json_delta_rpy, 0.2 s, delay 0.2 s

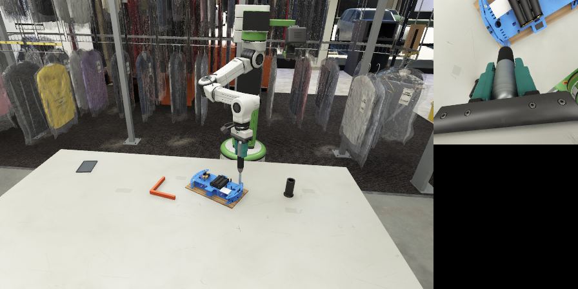R 909 -46 212, 4 3 -100, -74 -66 -6, 32. Base. Camera 1980 -78 810, -88 -7 -46, -8 100 2

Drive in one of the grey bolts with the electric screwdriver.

{"arm": {"position": {"x": 2.2, "y": 1.1, "z": -1.2}, "rotation": {"roll": -0.8, "pitch": 0.8, "yaw": 0.0}, "grip": 0.00}}
